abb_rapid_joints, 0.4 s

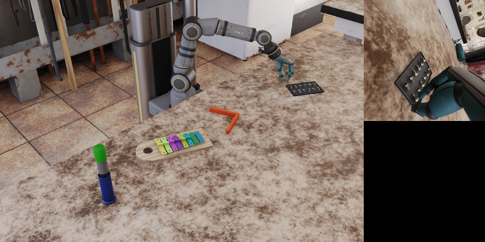R joints -29 4 15 100 -17 37 -9, 427 301 60, 28 -21 -94, 58 81 -1, 4, tips 13 27 105, 13 52 106, 5 37 63. Torso joints 261. Base. Camera 1356 -1071 967, -63 52 -58, 65 76 -3
MoveAbsJ [-28.9,3.5,14.8,100.0,-16.9,37.4,-8.5], vmax, fine, tool0;
g_MoveTo 4.2;
Set_thumb [13.2,27.5,105.0];
Set_index [13.3,51.8,105.6];
Set_middle [5.2,36.8,62.7];
Set_torso [260.5];
Set_base [0.0,0.0,0.0];

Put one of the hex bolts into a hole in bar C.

MoveAbsJ [-28.9,14.3,15.6,88.0,-18.0,36.7,-16.0], vmax, fine, tool0;
g_MoveTo 4.5;
Set_thumb [13.2,27.3,105.1];
Set_index [13.2,52.0,105.6];
Set_middle [5.2,36.6,62.8];
